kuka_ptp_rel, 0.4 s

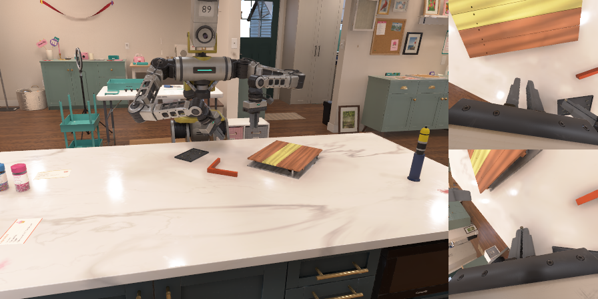R joints 51 26 -64 100 -93 75 22, 364 36 94, -24 60 -76, 55 -56 -62, 2. L joints 77 54 -81 122 -97 93 -91, 365 194 140, 0 0 -100, 37 -93 0, 15. Torso joints 381. Base. Camera 1789 -300 559, -91 22 -34, 23 97 2

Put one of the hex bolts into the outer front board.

R: PTP_REL {A1 -6.64, A2 -6.89, A3 4.42, A4 -9.63, A5 9.10, A6 -6.52, A7 -42.61}
R: GRIP(0.1)
